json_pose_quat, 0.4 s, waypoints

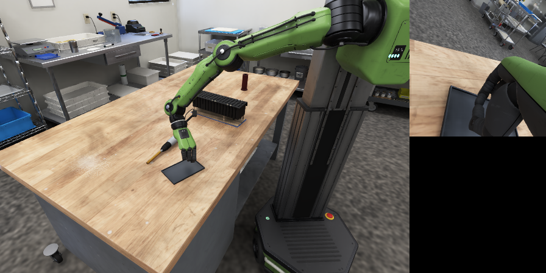R 50 -610 30, 10 3 -99, 93 35 11, 0, tips 18 39 106, 19 52 108, 7 44 65, -10 42 57. Base. Camera 767 -576 606, -84 3 -54, 4 100 0
{"arm": {"position": [0.050, -0.610, 0.030], "rotation": [0.032, 0.570, 0.820, 0.043], "gripper": 0.000, "thumb": [0.018, 0.039, 0.106], "index": [0.019, 0.052, 0.108], "middle": [0.007, 0.044, 0.065], "ring": [-0.010, 0.042, 0.057]}, "base": [0.000, 0.000, 0.000]}

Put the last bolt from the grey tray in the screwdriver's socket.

{"arm": {"position": [0.050, -0.611, 0.140], "rotation": [0.025, 0.564, 0.824, 0.052], "thumb": [0.018, 0.041, 0.105], "index": [0.020, 0.049, 0.106], "middle": [0.007, 0.044, 0.066]}}
